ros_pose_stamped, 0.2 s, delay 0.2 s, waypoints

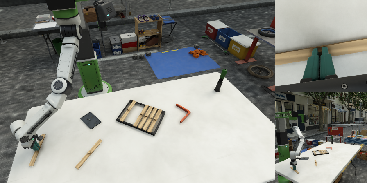R 739 -373 23, 0 0 -100, 98 -18 0, 7. Base. Camera 1448 168 1032, -72 16 -68, 24 97 -3
pose: {position: {x: 0.7391, y: -0.3732, z: 0.0227}, orientation: {x: 0.769, y: 0.639, z: 0.001, w: 0.000}}
gripper: {position: 0.0068}
base: {forward: 0.0000, left: 0.0000, turn_left: 0.000}

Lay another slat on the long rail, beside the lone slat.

pose: {position: {x: 0.7340, y: -0.3486, z: 0.0662}, orientation: {x: 0.739, y: 0.674, z: 0.000, w: 0.001}}
gripper: {position: 0.0000}
base: {forward: -0.0005, left: 0.0007, turn_left: 0.000}
